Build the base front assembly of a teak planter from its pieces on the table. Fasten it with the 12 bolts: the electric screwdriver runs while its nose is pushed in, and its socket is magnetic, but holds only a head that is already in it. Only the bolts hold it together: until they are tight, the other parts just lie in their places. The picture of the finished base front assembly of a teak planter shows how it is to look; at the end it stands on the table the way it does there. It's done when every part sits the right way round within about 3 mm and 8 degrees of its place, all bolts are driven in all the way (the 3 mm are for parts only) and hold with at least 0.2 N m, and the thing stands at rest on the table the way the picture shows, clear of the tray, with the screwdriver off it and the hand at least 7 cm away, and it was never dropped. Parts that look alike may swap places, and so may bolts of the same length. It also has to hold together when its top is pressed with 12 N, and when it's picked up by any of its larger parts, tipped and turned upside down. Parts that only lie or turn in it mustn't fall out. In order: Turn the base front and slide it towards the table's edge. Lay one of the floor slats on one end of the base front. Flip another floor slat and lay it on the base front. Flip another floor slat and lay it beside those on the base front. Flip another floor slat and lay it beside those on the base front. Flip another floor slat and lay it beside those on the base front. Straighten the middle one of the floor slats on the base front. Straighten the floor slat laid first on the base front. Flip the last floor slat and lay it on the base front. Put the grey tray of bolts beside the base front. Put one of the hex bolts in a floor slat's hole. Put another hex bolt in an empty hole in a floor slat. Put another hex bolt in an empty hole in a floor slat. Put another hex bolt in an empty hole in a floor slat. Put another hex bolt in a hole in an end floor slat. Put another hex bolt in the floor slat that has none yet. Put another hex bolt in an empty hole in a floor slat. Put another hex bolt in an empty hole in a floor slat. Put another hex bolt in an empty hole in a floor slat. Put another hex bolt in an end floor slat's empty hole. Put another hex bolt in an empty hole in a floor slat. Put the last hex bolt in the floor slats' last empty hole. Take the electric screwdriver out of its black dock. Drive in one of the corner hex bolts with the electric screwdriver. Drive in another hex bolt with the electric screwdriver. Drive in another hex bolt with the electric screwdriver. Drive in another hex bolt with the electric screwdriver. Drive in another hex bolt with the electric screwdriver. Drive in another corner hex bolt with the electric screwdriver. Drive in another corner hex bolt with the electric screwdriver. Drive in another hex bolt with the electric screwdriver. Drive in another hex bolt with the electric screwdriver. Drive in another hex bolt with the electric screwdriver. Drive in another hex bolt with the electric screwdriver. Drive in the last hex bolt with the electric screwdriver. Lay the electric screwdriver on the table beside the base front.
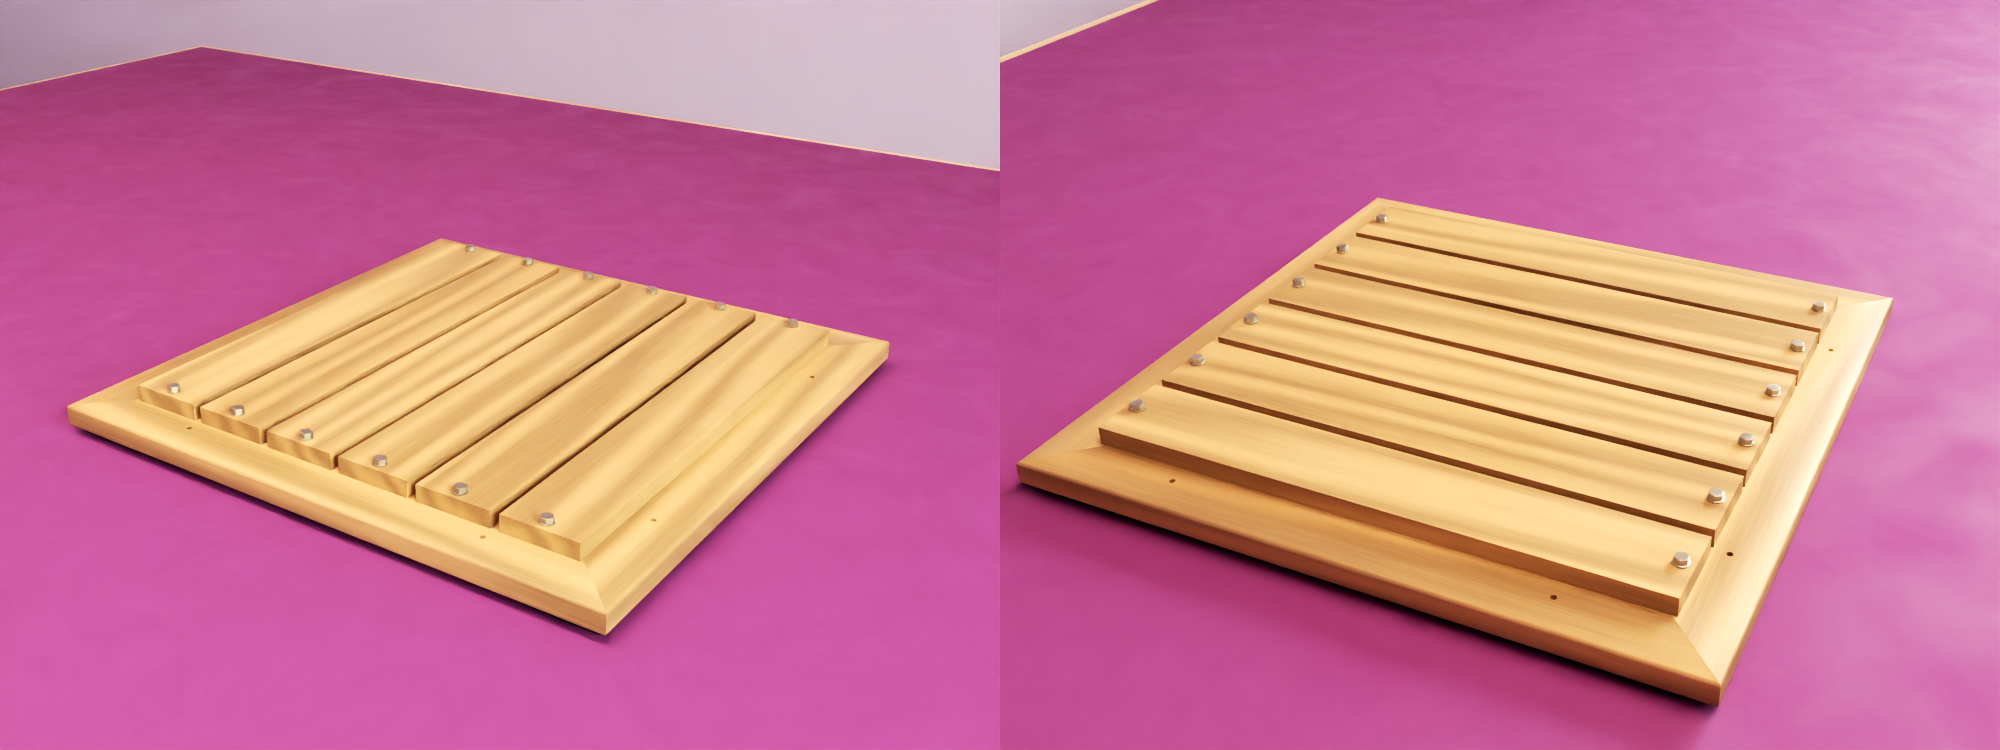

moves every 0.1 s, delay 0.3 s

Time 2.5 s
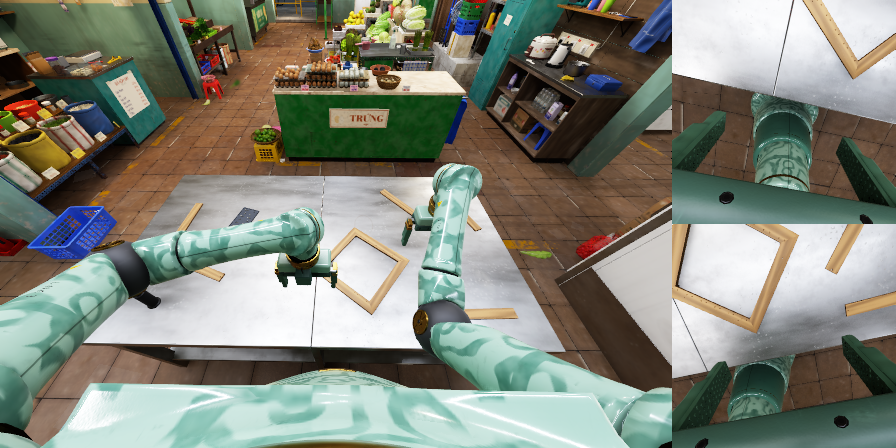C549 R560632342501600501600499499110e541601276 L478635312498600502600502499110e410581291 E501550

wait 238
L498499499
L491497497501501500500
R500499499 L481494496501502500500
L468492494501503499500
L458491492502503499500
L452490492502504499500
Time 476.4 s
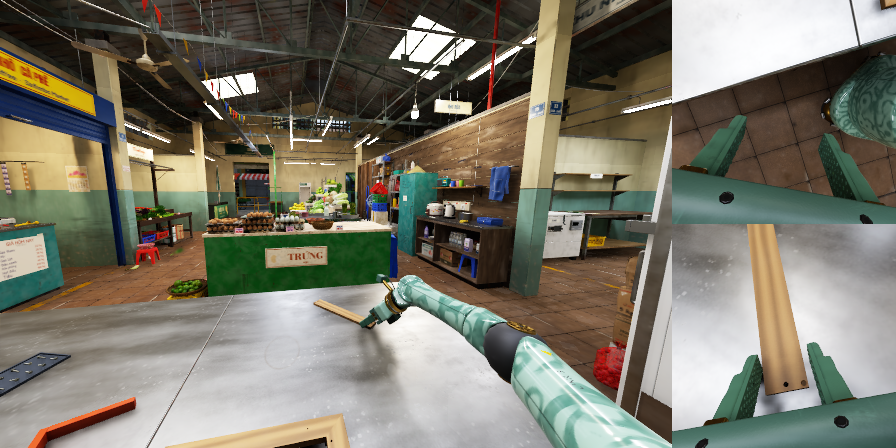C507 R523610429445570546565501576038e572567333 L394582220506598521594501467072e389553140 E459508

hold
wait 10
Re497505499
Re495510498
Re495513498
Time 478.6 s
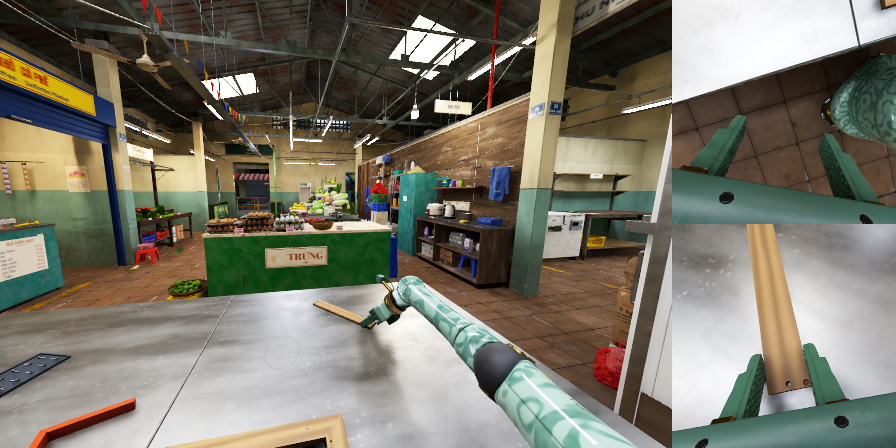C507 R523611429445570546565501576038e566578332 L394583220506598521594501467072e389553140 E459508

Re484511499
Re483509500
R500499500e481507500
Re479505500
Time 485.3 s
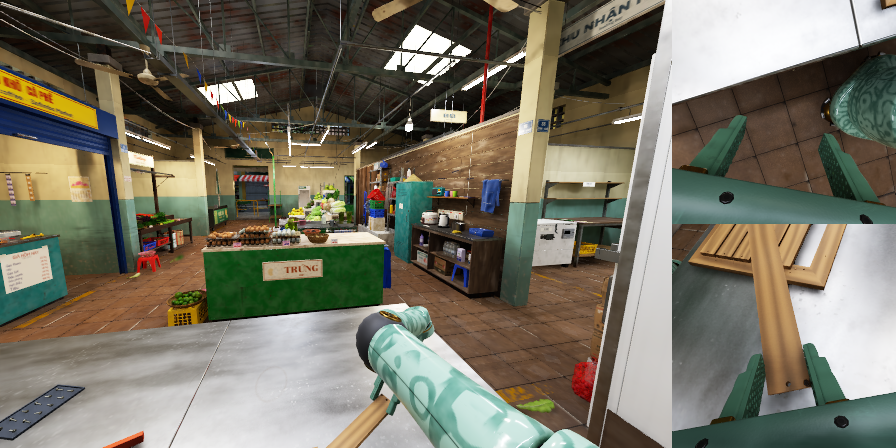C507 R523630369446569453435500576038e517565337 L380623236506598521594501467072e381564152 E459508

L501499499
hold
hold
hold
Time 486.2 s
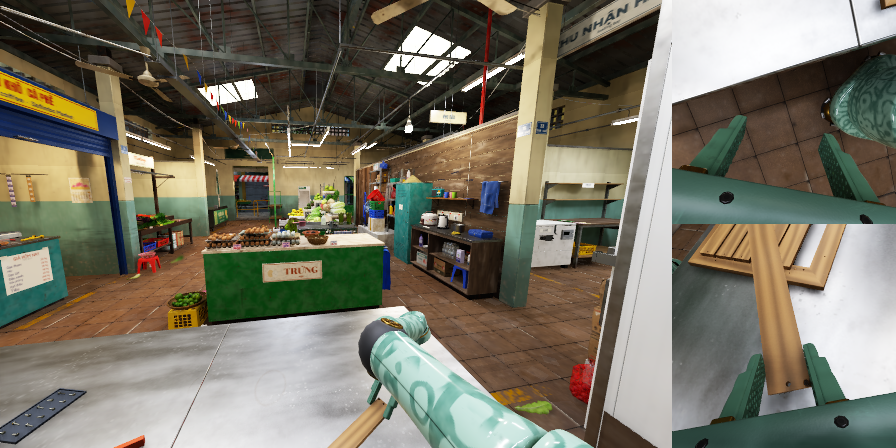C507 R521634370446570453435500576038e518568337 L379627238506598521594501467072e381564154 E459508

B502504490
B505511473
B508518456
B510523444
B512526438
B512525440
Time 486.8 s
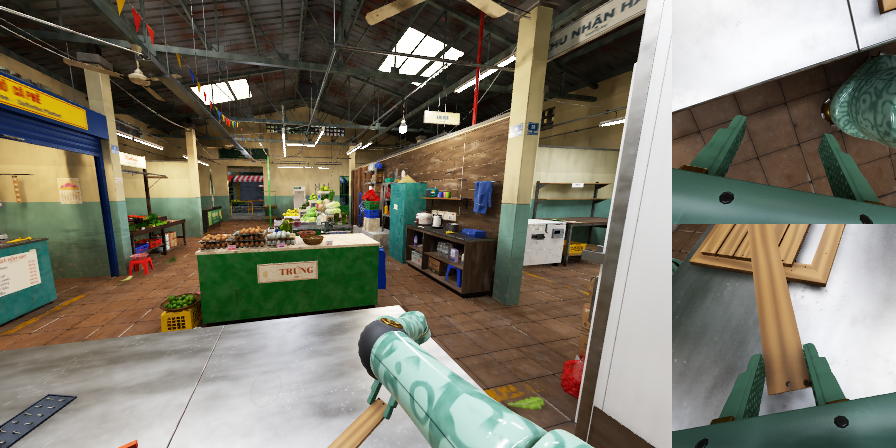C507 R521634370446570453435500576038e518568337 L379627238506598521594501467072e380564154 E459508

B510521449
B506514465
B503508481
B501506486
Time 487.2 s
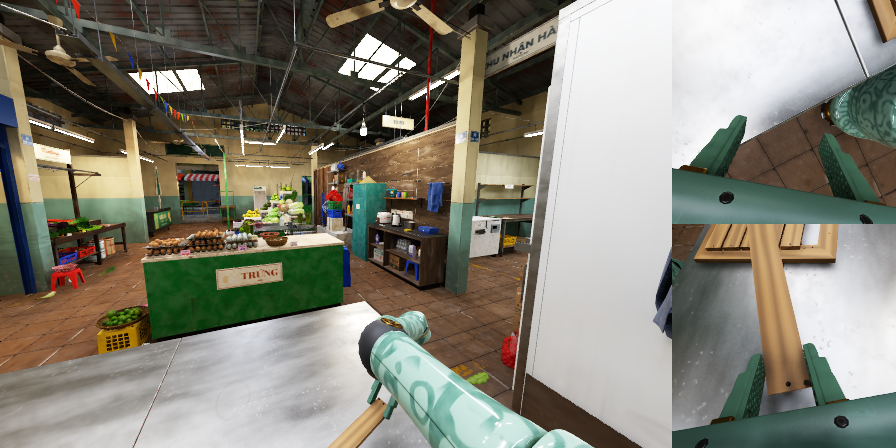C507 R522634370445570453435500576038e519568337 L379627238506598521594501467072e379564156 E459508

B502511475
B503519459
B504525445
B505527440
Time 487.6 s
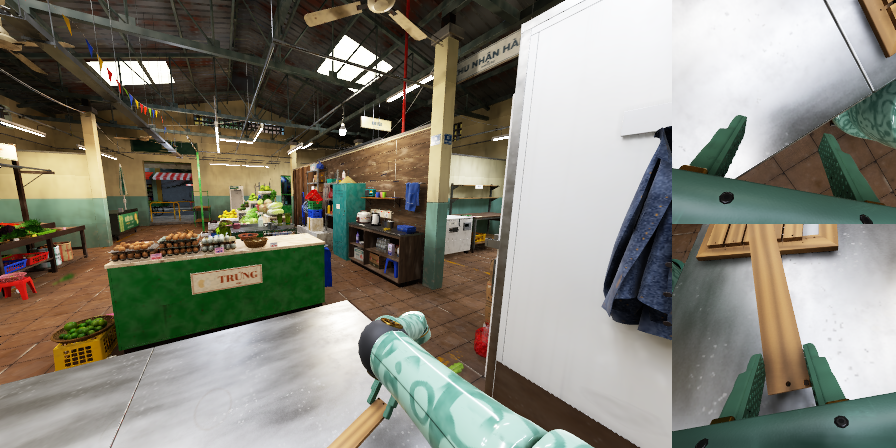C507 R521634370446570453435500576038e519568337 L379627238506598521594501467072e379564155 E459508

B505527440
B504523449
B503517463
B501508483
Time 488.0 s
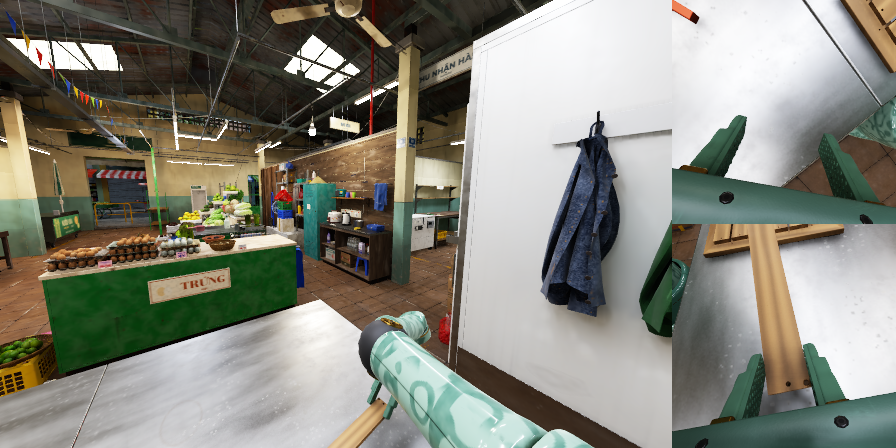C507 R522634370445570453435500576038e520568337 L379627238506598521594501467072e379564156 E459508

hold
hold
hold
hold
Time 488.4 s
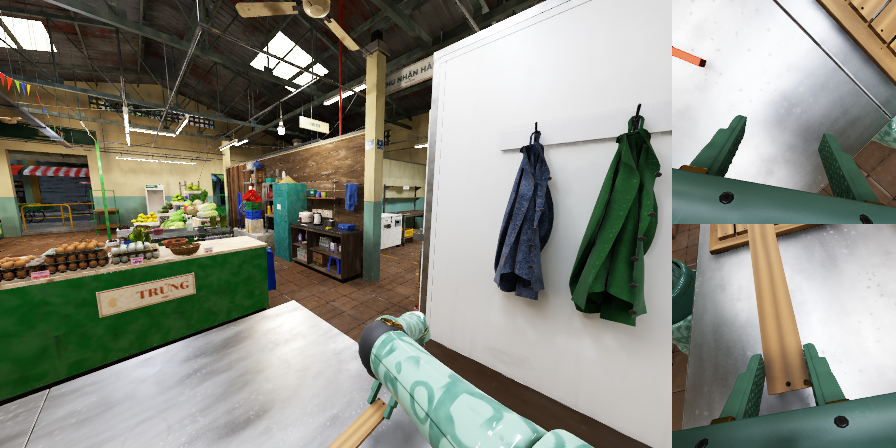C507 R522634370445570453435500576038e518568337 L379627238506598521594501467072e381564154 E459508

hold
hold
hold
hold
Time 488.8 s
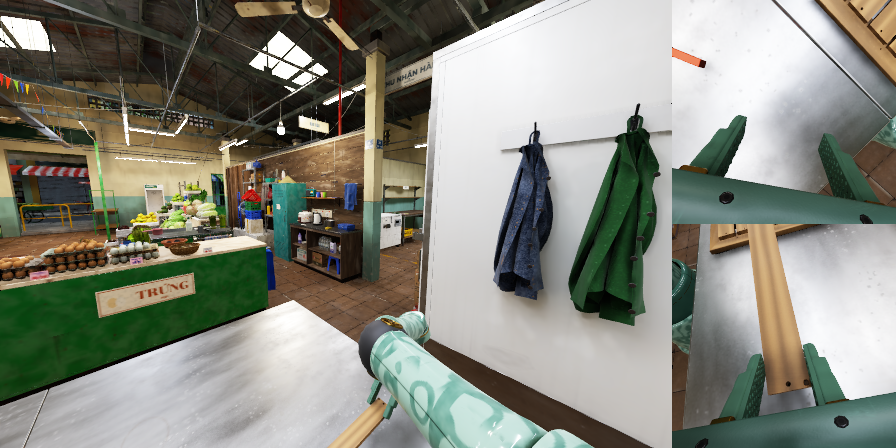C507 R522634370446570453435500576038e518568337 L379627238506598521594501467072e381564154 E459508

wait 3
E507506
E529525
E562554
E594583
E617603
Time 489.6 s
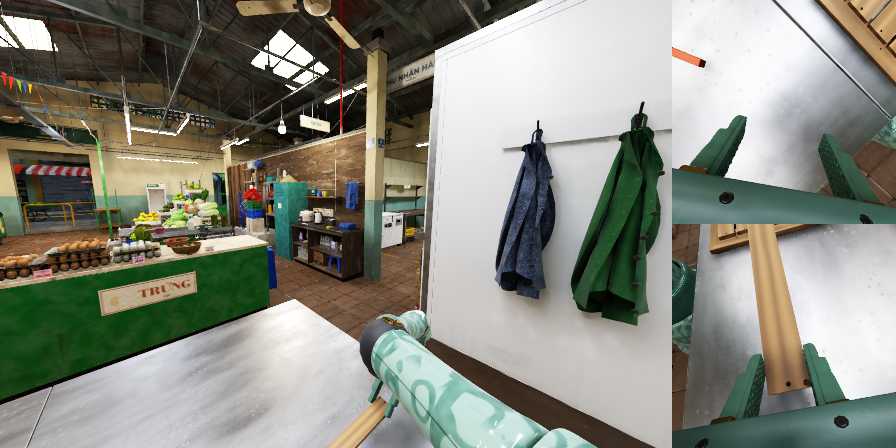C509 R526633369444570455437500578038e522567336 L380627241507598521593501464072e379564157 E461509

E621607
E607595
E577568
hold
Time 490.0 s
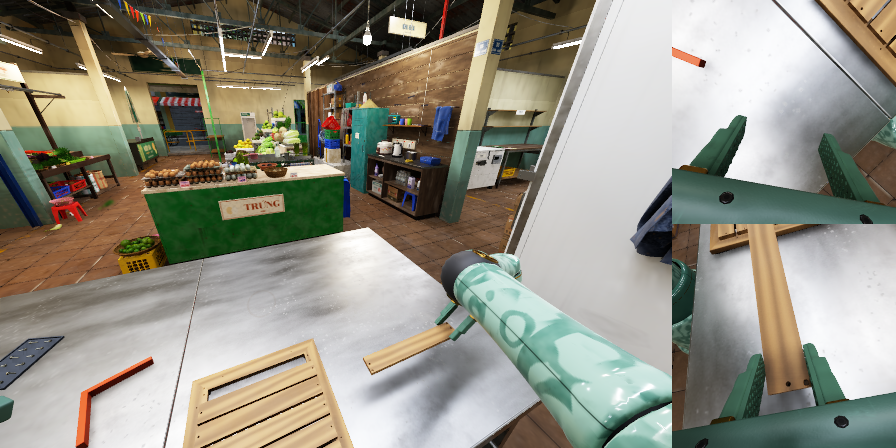C531 R583624344430570482475500597038e565558316 L397617288515598516570501429072e361554213 E486531

hold
hold
hold
hold
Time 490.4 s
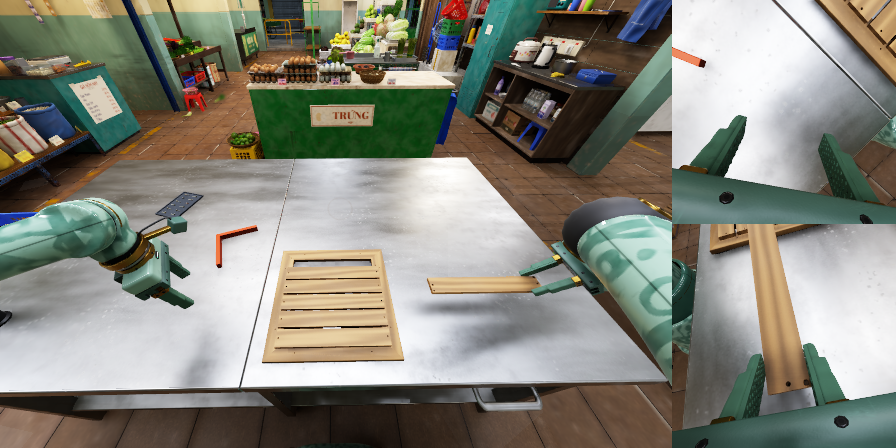C544 R611618320428570500501500600038e586553298 L416612314518598512550501413072e362549250 E501545

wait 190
R499499501
R494497507501502502500
R488494515501504505500
R480490526502506507500
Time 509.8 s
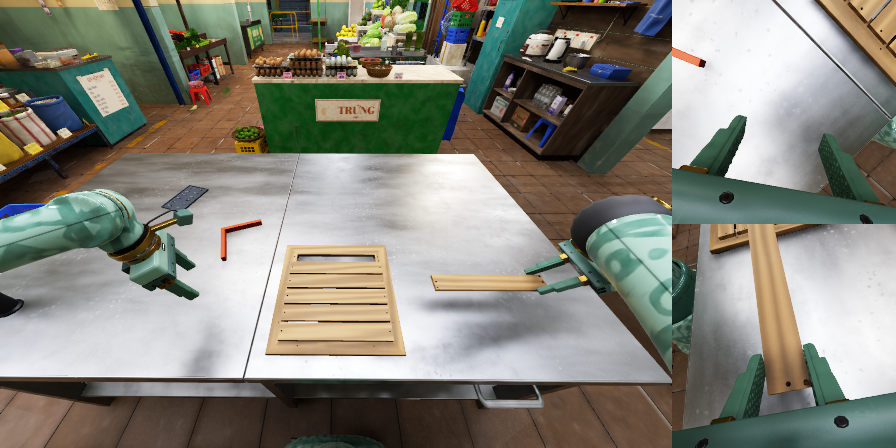C544 R611618320428570501502500600038e587552297 L417612314519598512549501413072e362549250 E501545

R473487535503507509500
R470486541503508511500
R469484543503509512500
R471484540504509511500
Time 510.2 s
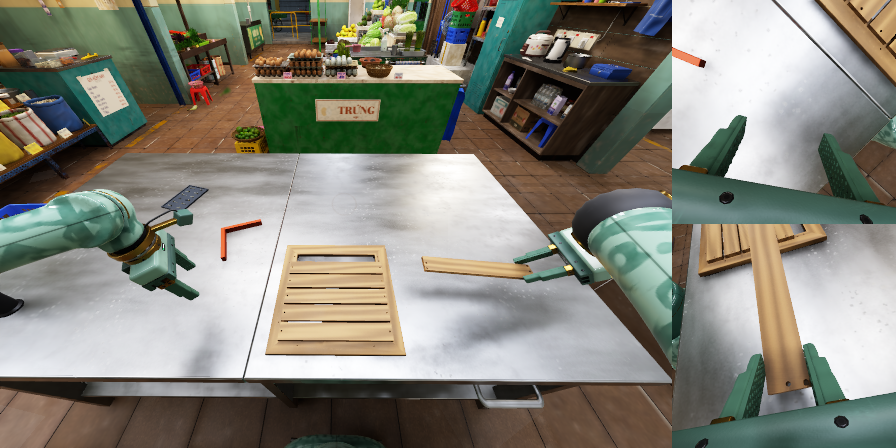C544 R603615330422563509510498600038e585549298 L417612314519598512549501413072e362549250 E501545

R472483536504509511500
R472483538503509512500
R471483541503509513500
R469484540503509513500
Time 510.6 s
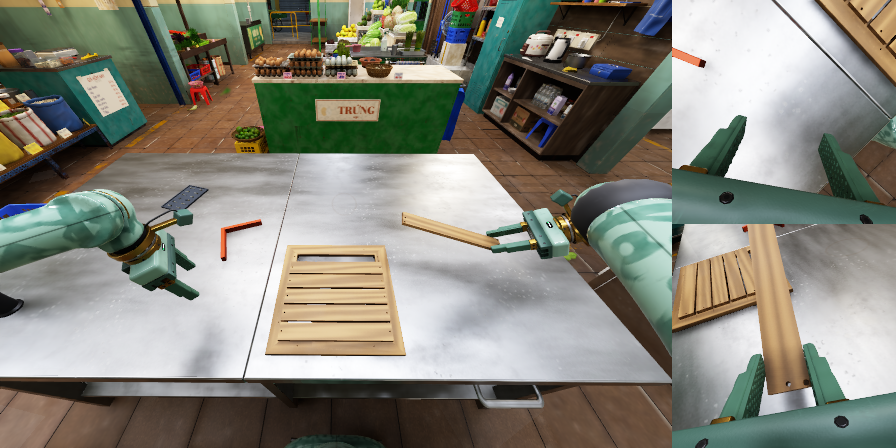C544 R591608347415548521523497597038e584547299 L417612314519598512549501413072e363549250 E501545

R468485537503508512500e485510504
R470485537503508511500
R475487534503507510500e490517500
R483491525502505509500
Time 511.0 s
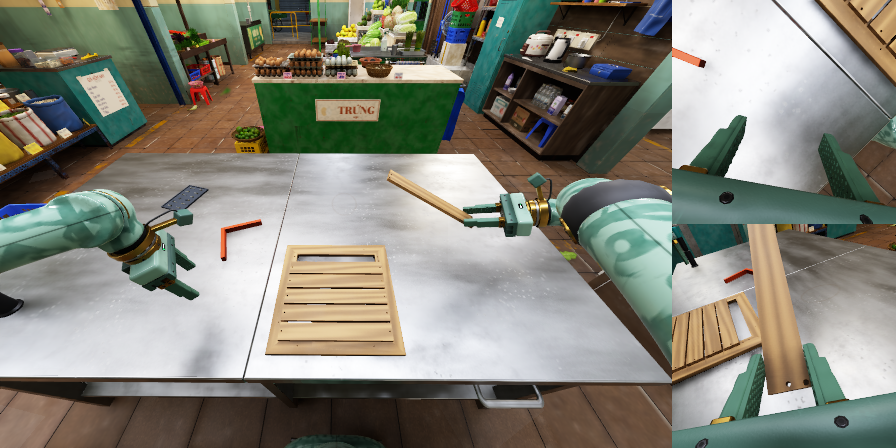C544 R578601364411532533535499594038e580550300 L417612314518598512549501413072e362549250 E501545

R490496514502503506500
R496498507
hold
R500499500500501500500
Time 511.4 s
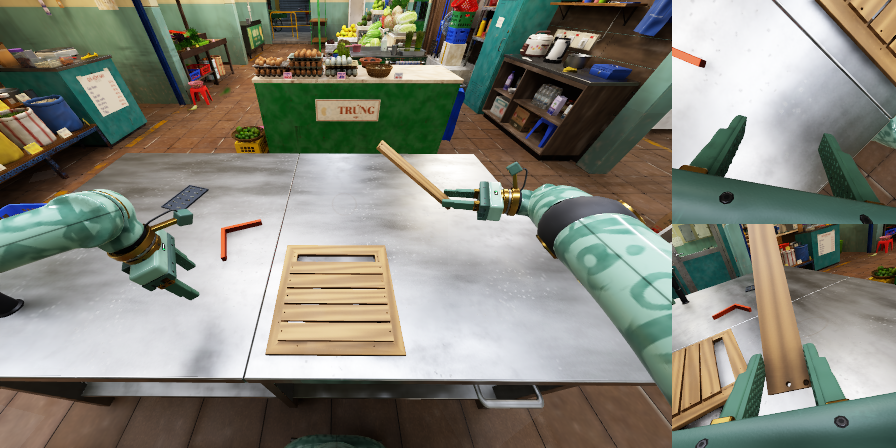C544 R570598375411520540541501591038e578556299 L417612314519598512549501413072e362549250 E501545

hold
hold
R500500499
Re498503500
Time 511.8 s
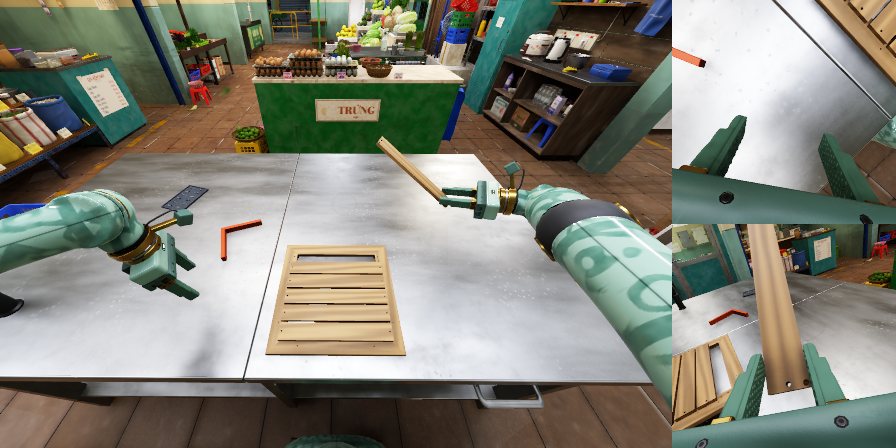C544 R569597375411519542543501590038e578556300 L417612314519598512549501413072e363549250 E501545

Re496507500
Re494510500
Re494511499
Re495512498
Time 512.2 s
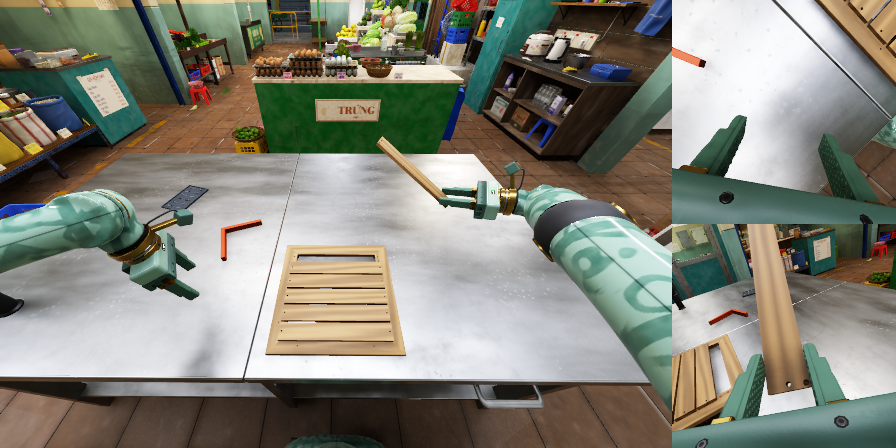C544 R569598375411520541542501591038e577557300 L417612314519598512549501413072e363549250 E501545

Re496513497
Re497514497
Re497514497
Re498514496
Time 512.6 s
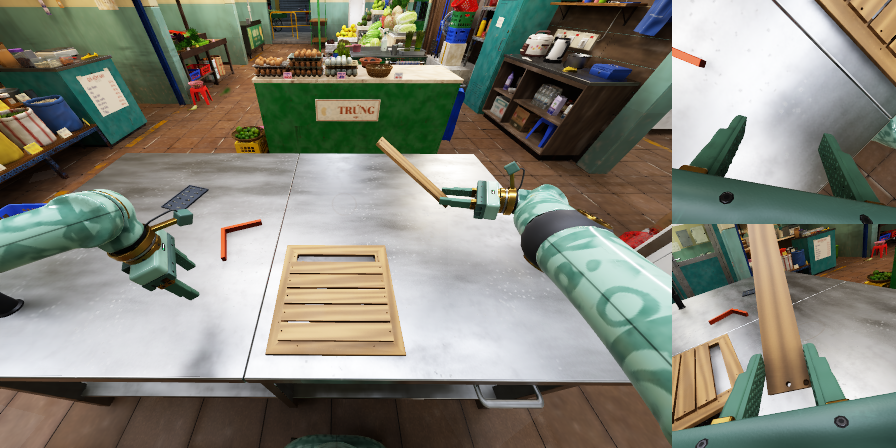C544 R569598375411520541542501591038e575562299 L417612314519598512549501413072e363549250 E501545

Re500514495
Re502514494
Re503514494
Re504514493
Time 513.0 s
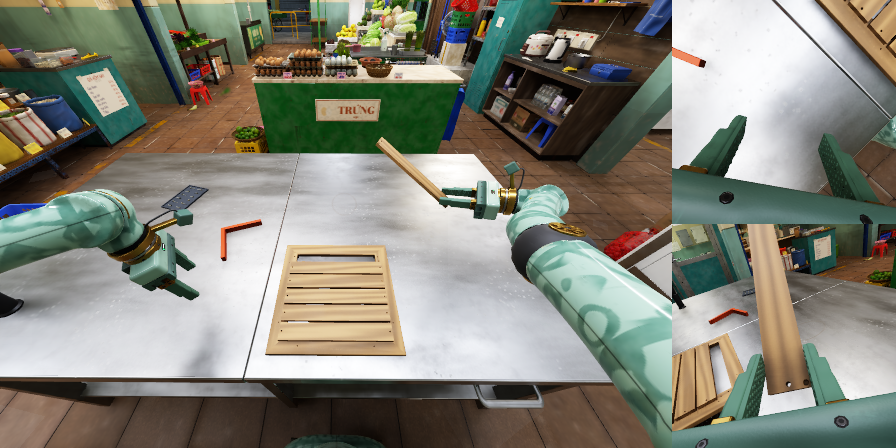C544 R569598375411520541542501591038e574567297 L417612314519598512549501413072e363549250 E501545

Re506514492
Re507513492
Re509512492
Re510511491
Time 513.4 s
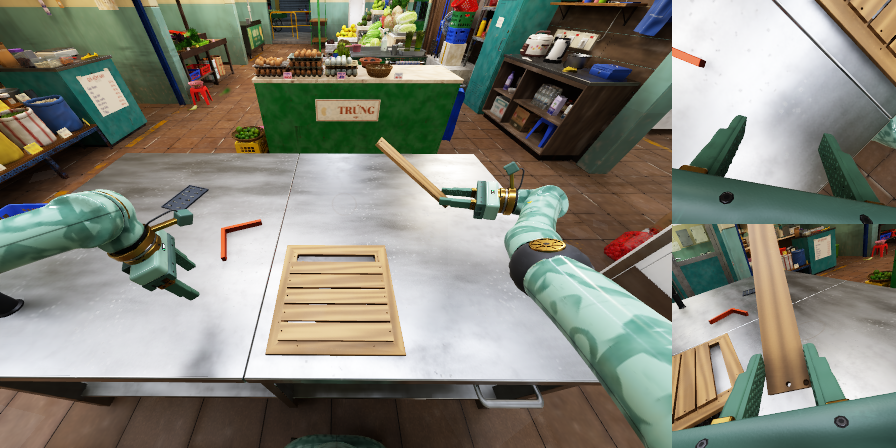C544 R569598375411520541542501591038e575573294 L417612314519598512549501413072e363549250 E501545

Re510509492
hold
hold
hold
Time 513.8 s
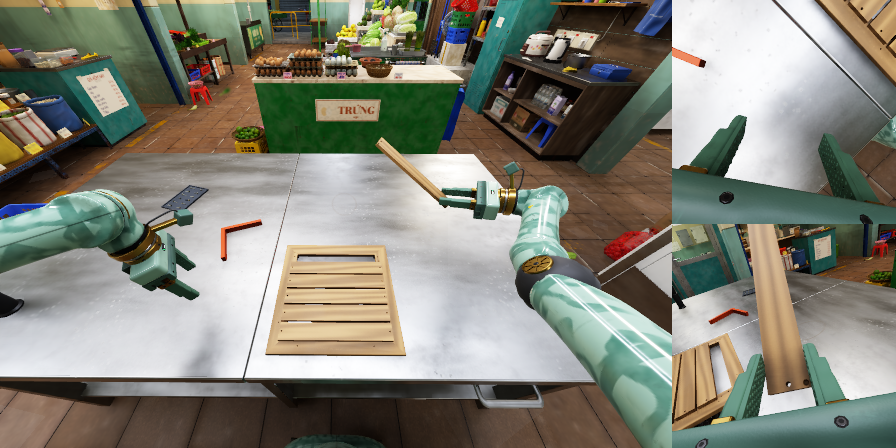C544 R569598375411520541542501591038e579578291 L417612314519598512549501413072e363549250 E501545

hold
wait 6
L500500499500500500492
R497498497500499501500 L505497500500501497500
R491498493501498503500 L512493502501502492500
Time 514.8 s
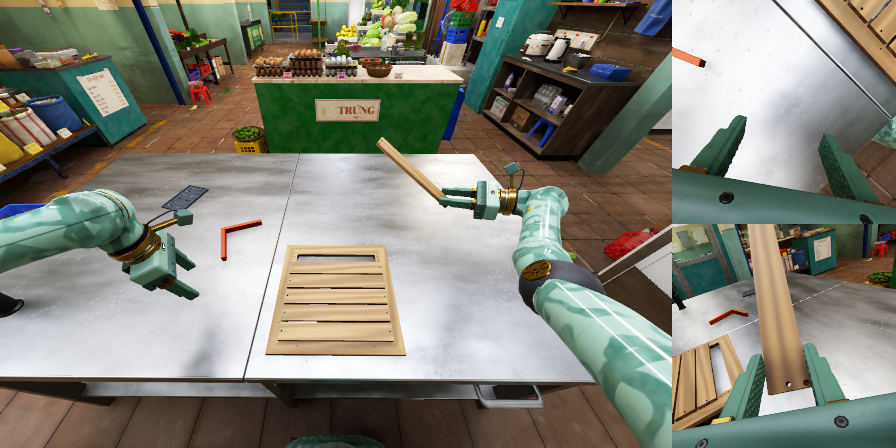C544 R569598375411519541542501591038e580578291 L417612314519598512549501413072e363549250 E501545

R481496486502497505500 L524487504502504485500
R472494478502495508500 L536481505503507477500
R465492472502493511500 L546476507504509471500
R463491471503492512500 L550474508504509469500
